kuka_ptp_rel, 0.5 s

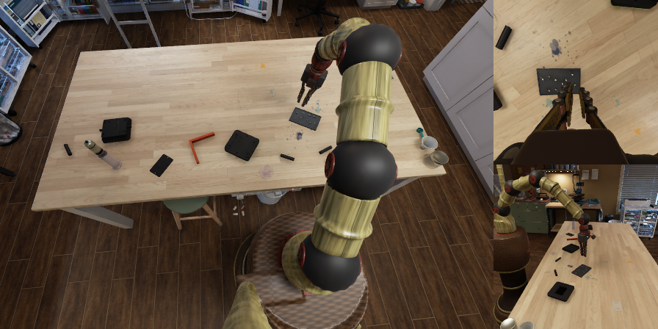R joints 14 41 22 69 8 48 -170, 730 -144 137, 3 9 -100, 47 88 9, 13. Torso joints 255. Base. Camera 41 184 964, 41 -4 -91, -9 -100 0

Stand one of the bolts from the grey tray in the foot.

PTP_REL {A1 -0.16, A2 4.27, A3 2.67, A4 -3.24, A5 0.76, A6 -3.64, A7 -1.98}
SET_torso({t1 -12.7})
